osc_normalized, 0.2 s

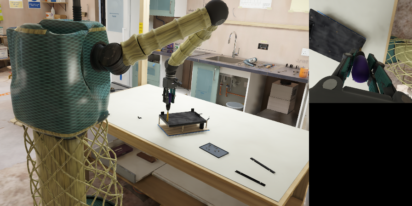R 488 -326 230, 0 2 -100, -88 47 1, 32. Base. Camera -1014 -1028 800, 83 44 -34, 48 -87 4

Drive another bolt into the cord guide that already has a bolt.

[0.000, 0.000, 0.000, 0.000, 0.000, 0.000, 0.99, 0.000, 0.000, 0.000]
